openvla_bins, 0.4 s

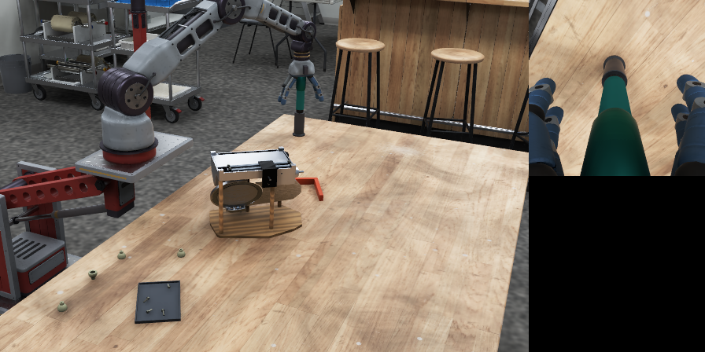R 137 -290 2374, 0 92 40, 96 -11 25, 126, tips 18 -74 147, 18 73 147, -18 73 147, -18 -74 147. Base. Camera 825, 2 -92 -40

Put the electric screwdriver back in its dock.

128 125 126 128 128 128 255 128 129 128 128 129 128 128 128 128 128 128 128 128 128 128
